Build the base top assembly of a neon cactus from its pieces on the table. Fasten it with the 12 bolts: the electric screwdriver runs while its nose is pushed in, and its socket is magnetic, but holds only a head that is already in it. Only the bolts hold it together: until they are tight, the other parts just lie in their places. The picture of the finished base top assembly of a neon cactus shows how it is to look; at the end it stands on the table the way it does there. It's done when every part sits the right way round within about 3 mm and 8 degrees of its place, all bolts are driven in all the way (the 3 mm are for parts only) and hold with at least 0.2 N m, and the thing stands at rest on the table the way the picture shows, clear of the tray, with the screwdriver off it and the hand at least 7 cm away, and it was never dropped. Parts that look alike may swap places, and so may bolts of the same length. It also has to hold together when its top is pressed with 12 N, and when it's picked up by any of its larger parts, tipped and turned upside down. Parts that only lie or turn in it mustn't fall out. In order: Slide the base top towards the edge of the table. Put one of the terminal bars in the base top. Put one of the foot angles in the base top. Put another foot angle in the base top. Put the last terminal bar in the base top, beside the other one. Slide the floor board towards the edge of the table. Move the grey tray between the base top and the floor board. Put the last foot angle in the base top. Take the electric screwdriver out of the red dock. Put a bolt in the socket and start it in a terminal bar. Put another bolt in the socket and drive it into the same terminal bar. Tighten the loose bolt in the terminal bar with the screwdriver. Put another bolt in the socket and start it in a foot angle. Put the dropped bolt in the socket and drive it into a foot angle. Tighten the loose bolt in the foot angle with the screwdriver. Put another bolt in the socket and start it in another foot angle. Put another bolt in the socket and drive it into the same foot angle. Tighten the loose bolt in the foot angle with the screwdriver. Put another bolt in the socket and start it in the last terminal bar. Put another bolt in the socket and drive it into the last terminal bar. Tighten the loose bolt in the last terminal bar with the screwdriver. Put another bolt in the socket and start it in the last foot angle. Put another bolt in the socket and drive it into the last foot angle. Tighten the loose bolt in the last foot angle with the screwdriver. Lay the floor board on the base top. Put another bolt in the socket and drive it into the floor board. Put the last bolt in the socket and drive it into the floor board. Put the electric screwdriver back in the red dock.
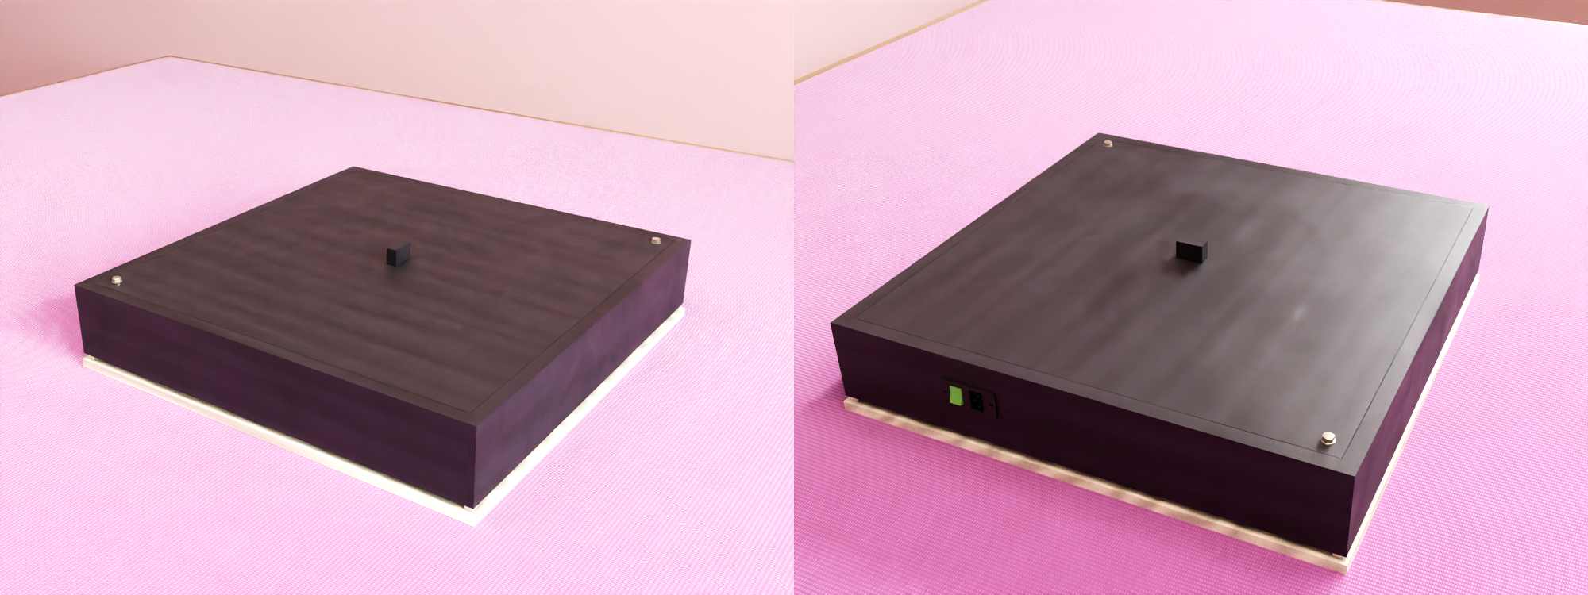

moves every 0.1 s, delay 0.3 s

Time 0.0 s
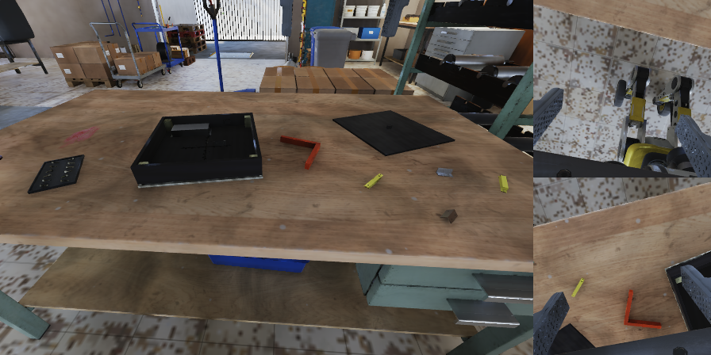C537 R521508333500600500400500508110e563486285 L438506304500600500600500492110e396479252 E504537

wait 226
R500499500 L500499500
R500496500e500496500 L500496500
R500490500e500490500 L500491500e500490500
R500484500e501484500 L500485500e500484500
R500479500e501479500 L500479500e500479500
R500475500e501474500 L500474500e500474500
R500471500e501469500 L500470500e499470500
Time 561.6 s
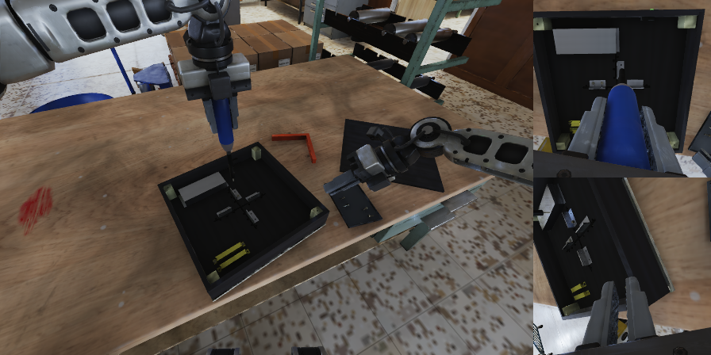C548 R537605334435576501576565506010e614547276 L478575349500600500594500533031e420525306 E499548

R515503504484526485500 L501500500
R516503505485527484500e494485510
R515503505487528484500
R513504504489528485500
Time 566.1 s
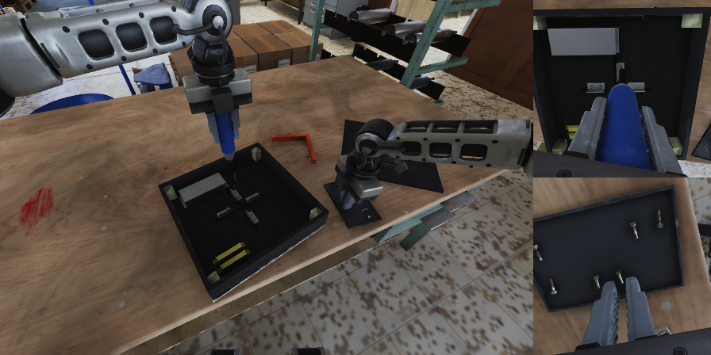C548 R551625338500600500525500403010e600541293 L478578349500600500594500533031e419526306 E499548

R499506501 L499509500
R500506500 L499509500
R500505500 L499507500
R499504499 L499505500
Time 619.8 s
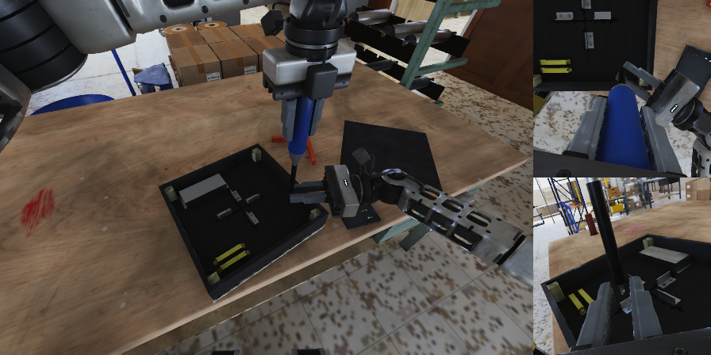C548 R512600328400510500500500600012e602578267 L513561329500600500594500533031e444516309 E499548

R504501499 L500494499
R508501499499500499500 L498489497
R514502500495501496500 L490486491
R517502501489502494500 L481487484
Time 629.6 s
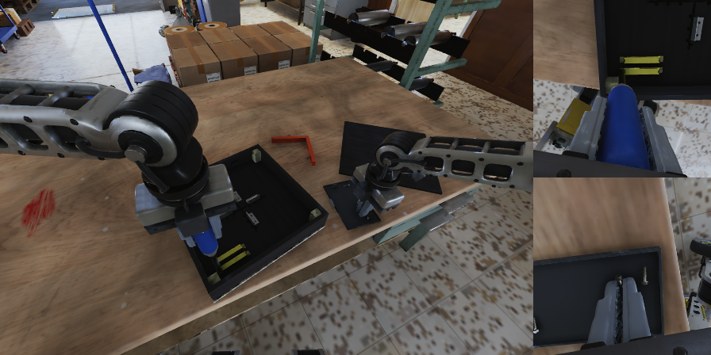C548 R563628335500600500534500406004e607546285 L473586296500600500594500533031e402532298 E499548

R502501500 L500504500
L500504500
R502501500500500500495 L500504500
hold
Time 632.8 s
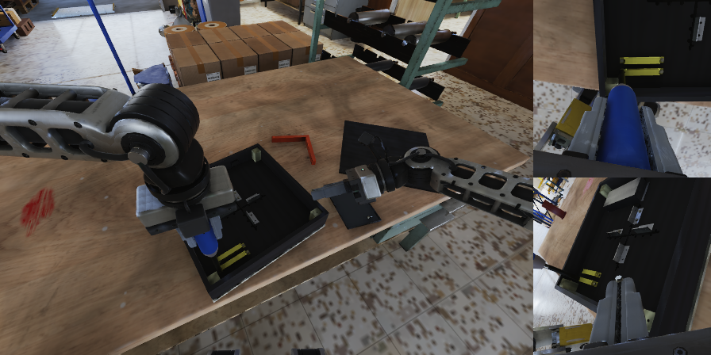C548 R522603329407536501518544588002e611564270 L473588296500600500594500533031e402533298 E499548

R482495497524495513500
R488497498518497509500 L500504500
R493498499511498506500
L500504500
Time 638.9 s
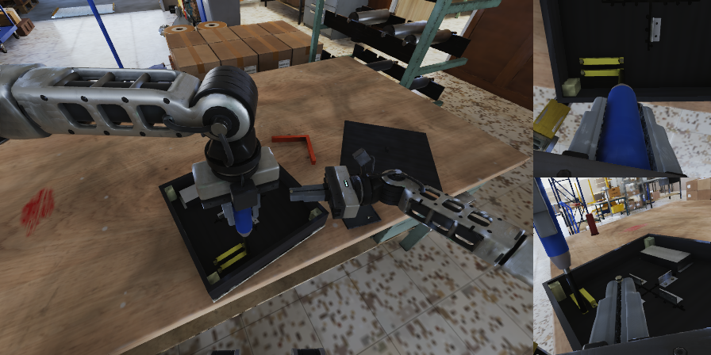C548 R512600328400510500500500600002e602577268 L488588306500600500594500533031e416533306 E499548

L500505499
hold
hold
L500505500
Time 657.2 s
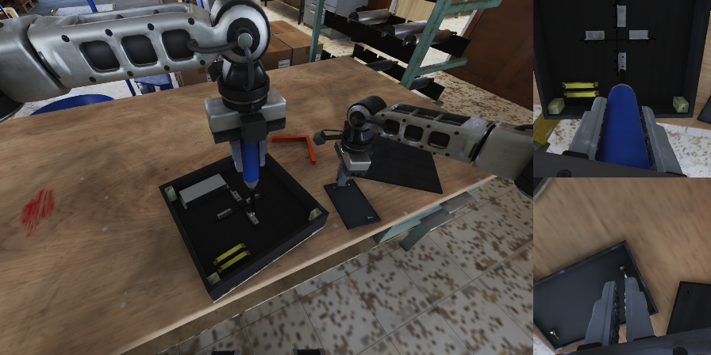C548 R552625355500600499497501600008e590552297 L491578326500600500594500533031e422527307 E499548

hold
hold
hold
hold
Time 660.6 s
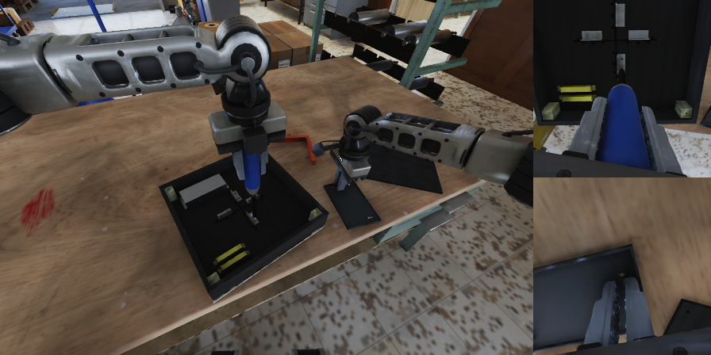C548 R552629355500600500475500597008e589553297 L492583327500600500594500533031e422530307 E499548

L500502500
L500501500
R500500499500500500503
R500500499500500500503
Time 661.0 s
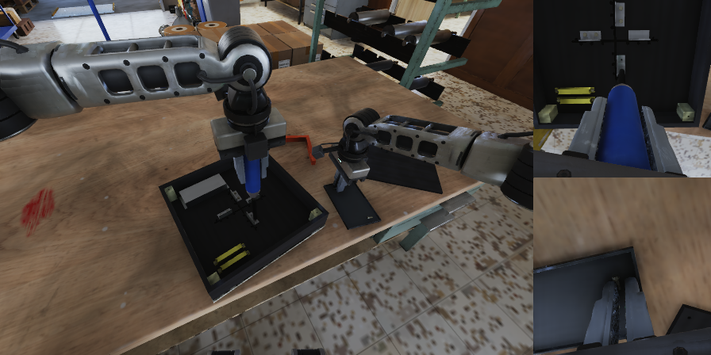C548 R552629355500600500475500597008e589553297 L492585327500600500594500533031e423531308 E499548

R500500500
R500500500500500500496
hold
hold
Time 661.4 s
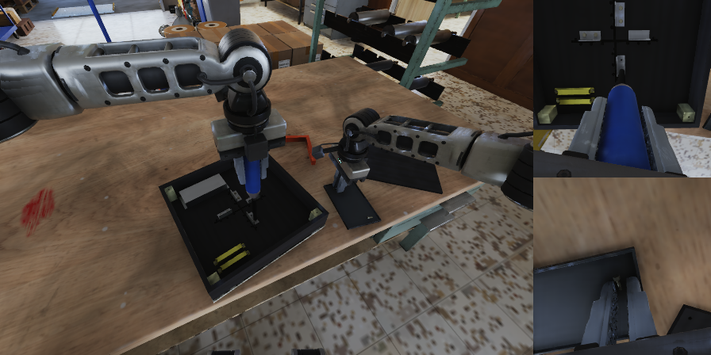C548 R552629355500600500475500597011e589553297 L492585327500600500594500533031e422531308 E499548

hold
hold
hold
hold
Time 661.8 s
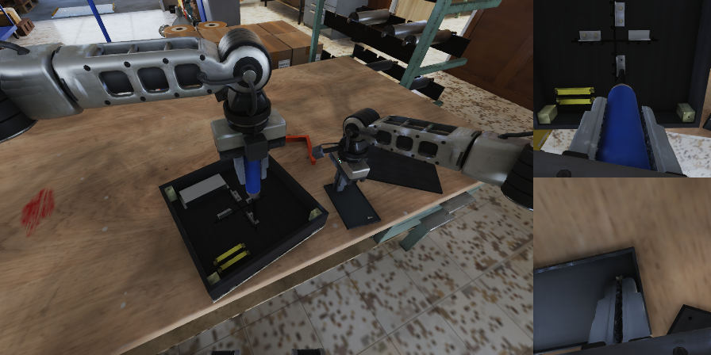C548 R552629355500600500475500597003e589553297 L492585327500600500594500533031e422531308 E499548

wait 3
L500500500
L500503500
L500505500
L500506500
L500507500
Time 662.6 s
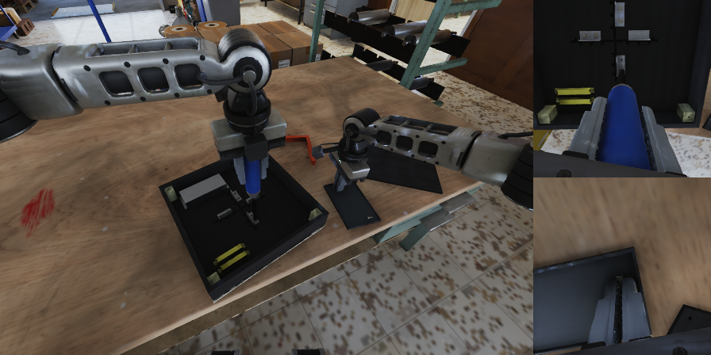C548 R552629355500600500475500597003e589553297 L492586327500600500594500533031e422531308 E499548

hold
hold
hold
hold
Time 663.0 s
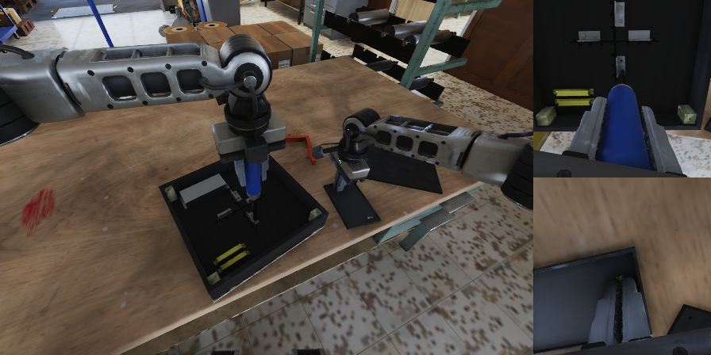C548 R552629355500600500475500597003e589553297 L492587327500600500594500533031e423532308 E499548

L500504500
R499500500 L500505500
R497500500 L500506500
R496500499
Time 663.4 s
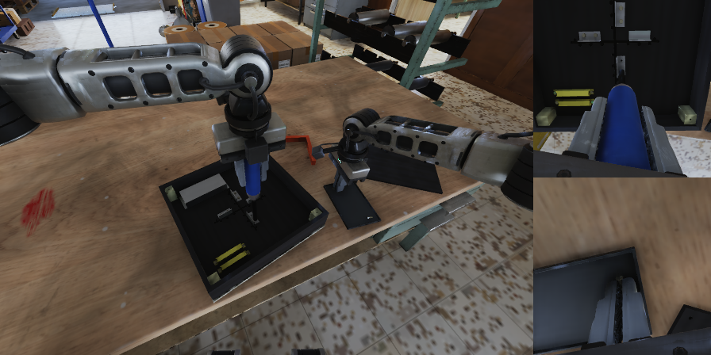C548 R552629355500600500475500597003e589554297 L492587327500600500594500533031e423532308 E499548

R496500499
hold
L501505500
R500500500500500500495
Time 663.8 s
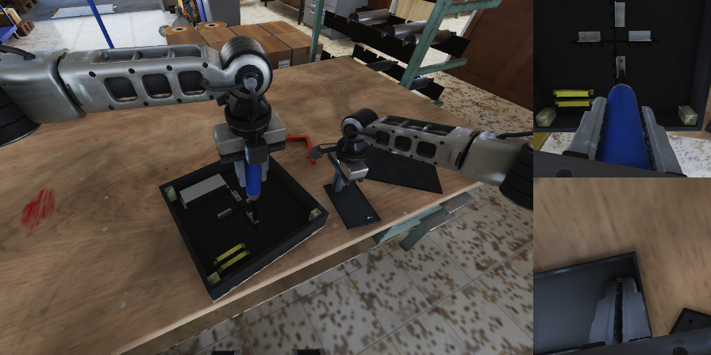C548 R550629355500600500475500597003e589554297 L492587327500600500594500533031e423532308 E499548

L500505500500500499500
L500505500
hold
L501506500
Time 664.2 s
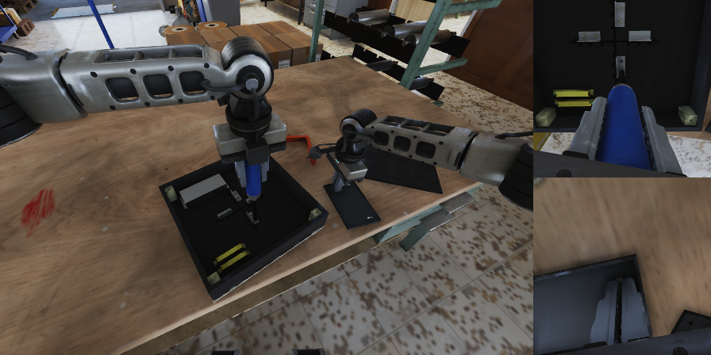C548 R550629355500600500475500597002e589554297 L492587327499600500594501533031e423532308 E499548

hold
hold
hold
L500505500
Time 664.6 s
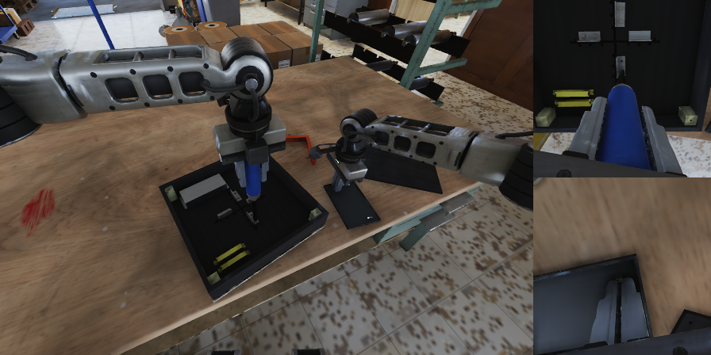C548 R550629355500600500475500597002e589554297 L492588327499600500594501533031e423532308 E499548

R499495501 L500503500
R499487501500500502500 L500500500
R498475501500501508500 L500491500
R496465500499503515500 L500480500
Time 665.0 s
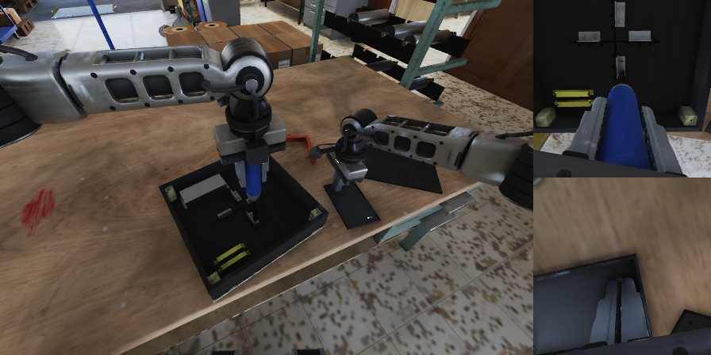C548 R550629355500600500475500597002e589553297 L492587327500600500594500533031e423532308 E499548

R490464496498504523500 L500466501
R482471490498505529500 L500456500
R474480483497505533500 L500453500
R468486478497505534500 L500453500
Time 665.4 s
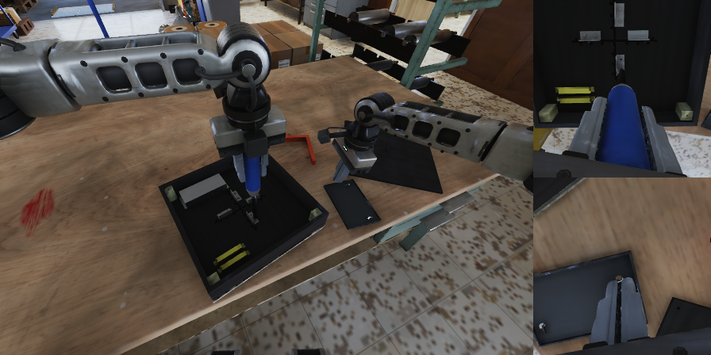C548 R548616354480598500479496598002e596550294 L492580327500600500594500533031e422528307 E499548

R464489474496504534500 L507459501
R463490473495504534500 L517468502
R464490473495504534500 L529481502
R465489473495503533500e504526477 L537492503
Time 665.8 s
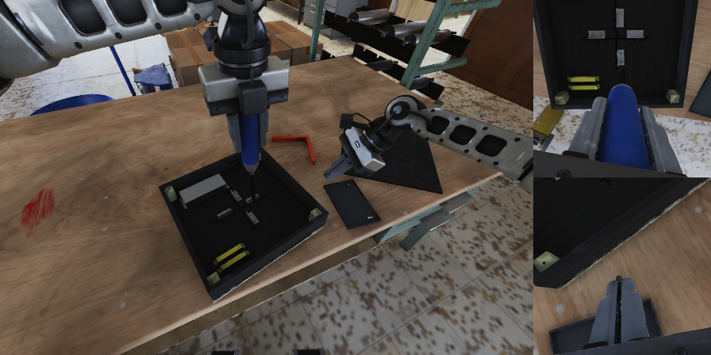C548 R533608344432573499490492599002e604557284 L494559327500600500594500533031e425519307 E499548

R467489473495503533500 L535498502
R469489475494502532500 L525499501
R476491480495501526500 L513499501
R483493486497501518500 L505499501
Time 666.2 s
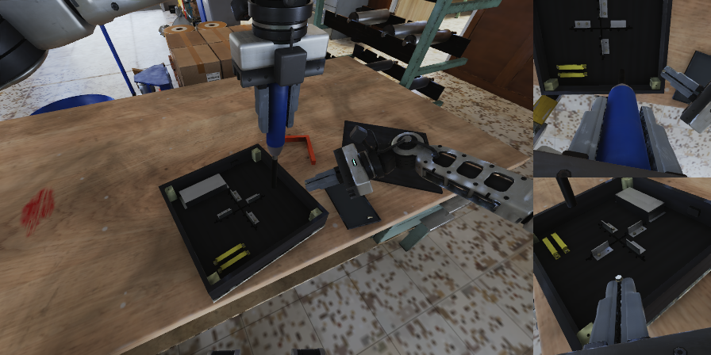C548 R520604335408538500498495600002e606568274 L506556328500600500594500533031e439515308 E499548

R491496492498501510500
R496498496
hold
hold
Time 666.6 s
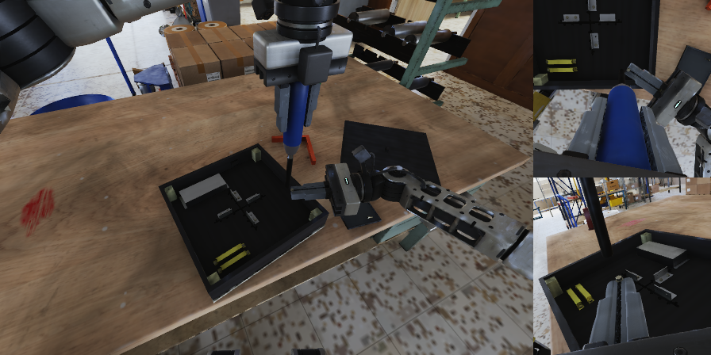C548 R512600328401510501501500600002e602577268 L510555328500600500594500534031e442515308 E499548

hold
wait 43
L502502500
L503504500
L505506501
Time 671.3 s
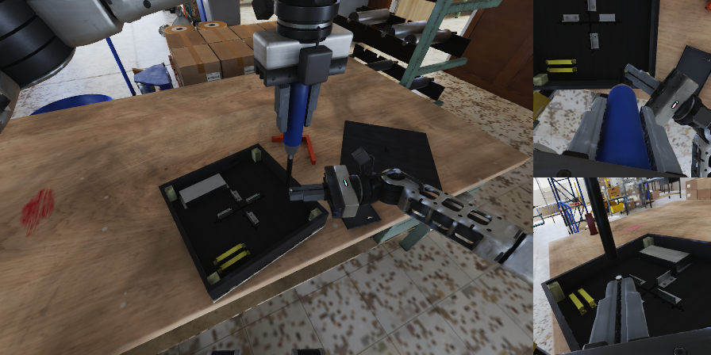C548 R512601328401510500500500600002e602577268 L510556328500600500594500533031e442515308 E499548

L505507502
L503508501
L501507501
L500505500
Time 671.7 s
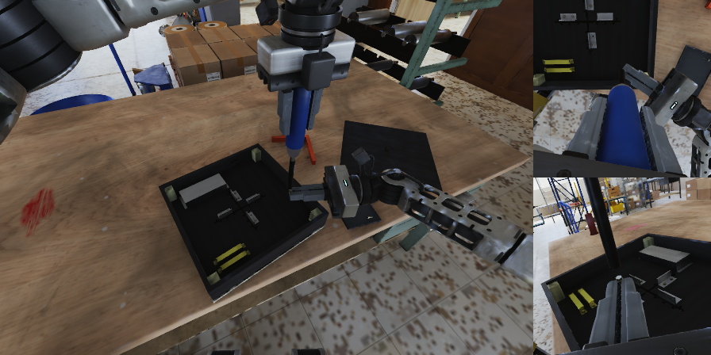C548 R512601328401510500500500600002e602577268 L512558329500600500594500533031e444516309 E499548

L500505500
L500506500
L500507500
hold
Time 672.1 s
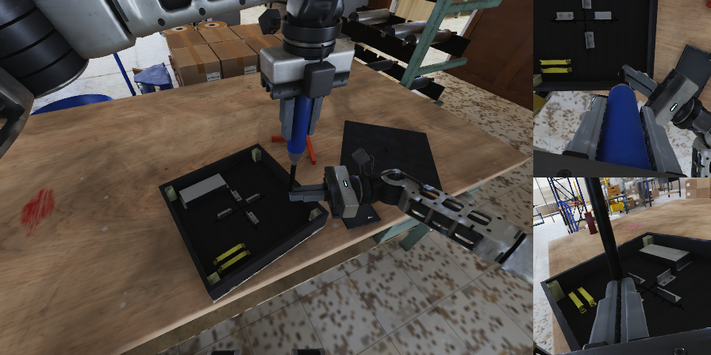C548 R512601328401511500501501600002e602577268 L512560329500600500594500533031e444518309 E499548

hold
L500502500
L500500500
L500498500
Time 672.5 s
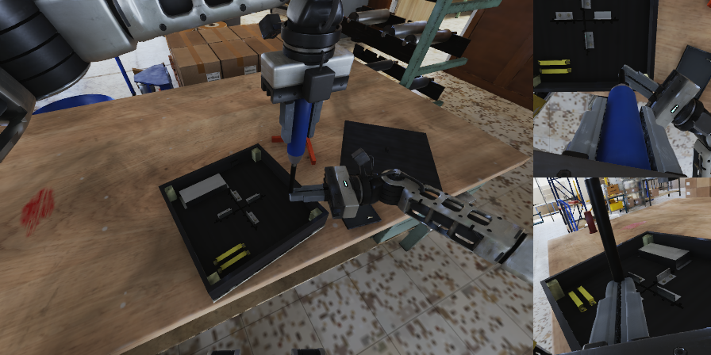C548 R512601328401511501501501600001e602577268 L512561329500600500594500534031e444518309 E499548

L500498500
hold
hold
hold
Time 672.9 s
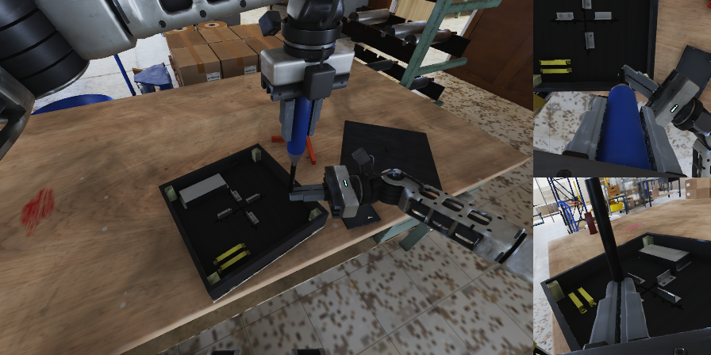C548 R512601328401511500500500600001e602577268 L512560329500600500594500534031e444518309 E499548

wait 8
R500499500501500501514
R500499500501500501510
R500500500500500500500
hold
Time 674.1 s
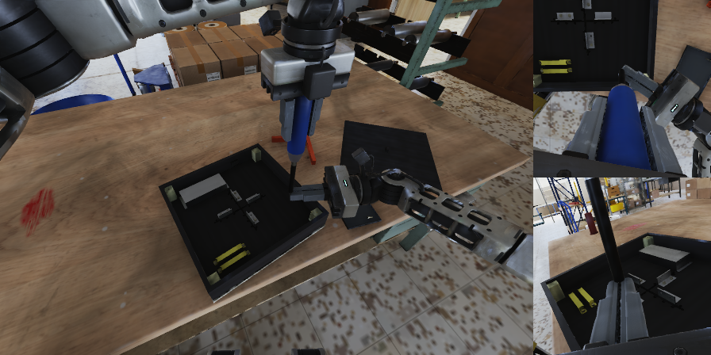C548 R512601328401511500500500600001e602577268 L512560329500600500594500533031e444518309 E499548

R502501500 L500497500
R505500500 L499493500
R511499501499501499500 L496489500
R521499507497505496500 L488487501
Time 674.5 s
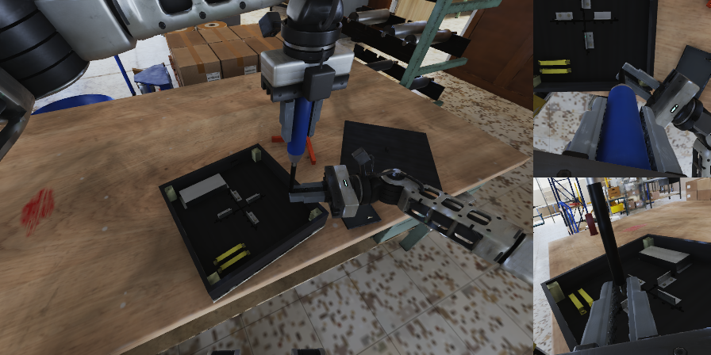C548 R512600328401510500500500600011e602577268 L512561329500600500594500533031e444518309 E499548

R530499515494510493504 L477488502
R537500524490515488500 L466493503
R540501530488520485503 L460499503
R542501532487523485500 L461504502
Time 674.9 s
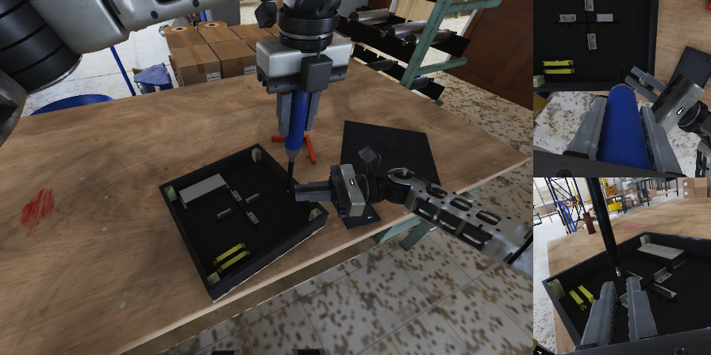C548 R520600331402516507508504600015e607573266 L507556329500600500594500533031e439516309 E499548

R544500532487524486503 L468509501
R546499533488525486500 L481517501
R547498534489526487504 L492524501
R547498533490528489500 L498528501
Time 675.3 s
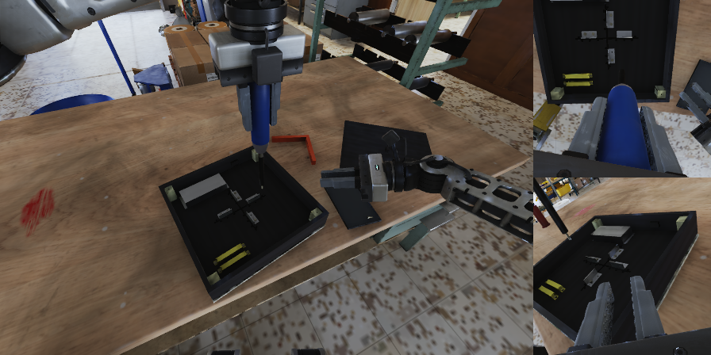C548 R536601342411536529536517592021e616561264 L493557331501600500594499533031e425518307 E499548

R547499533491529489503e506472506 L500528501e497511501
R546499532492529490500 L500528499
R547499533493529491504 L500524499
R547499532494530492500 L501518499
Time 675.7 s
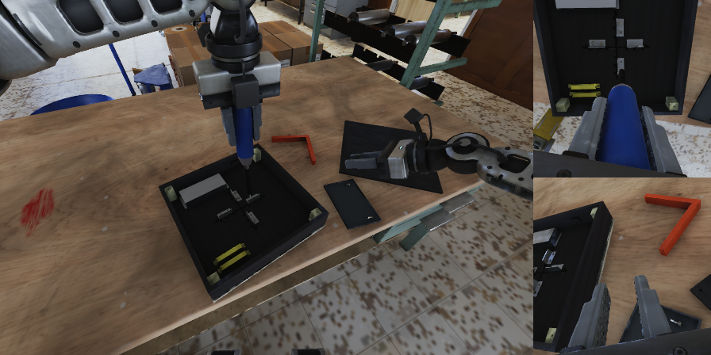C548 R558600358440559554575519563028e620549265 L489569331500600500594500533031e422524307 E499548

R548498532496531492503 L501511499
R550498532498531492500 L500505499
R549500531499531492505
R543506529501531493500
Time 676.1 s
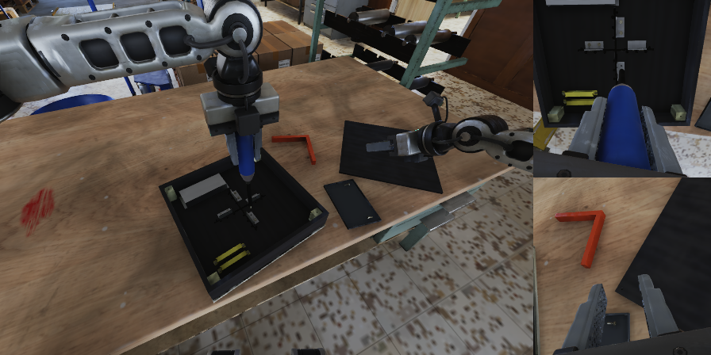C548 R579599371474569567596513524035e619543269 L489578331500600500594500533031e421528307 E499548

R535515527502528494500
R524527525502521495500
R515533522501514496500
R507530515
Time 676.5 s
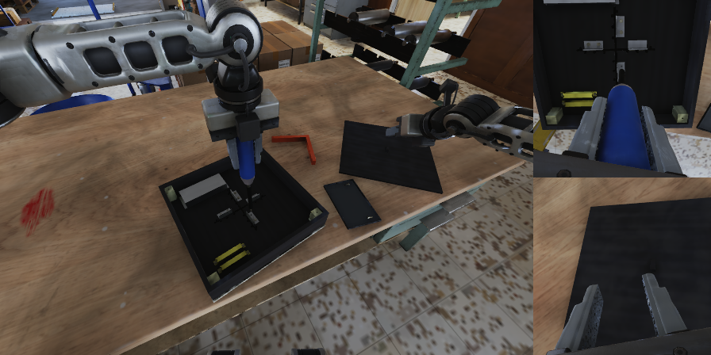C548 R595600383507570571599504487040e613547278 L489578331500600500594500533031e421528307 E499548

R503520509
R501510503500501500500
hold
hold
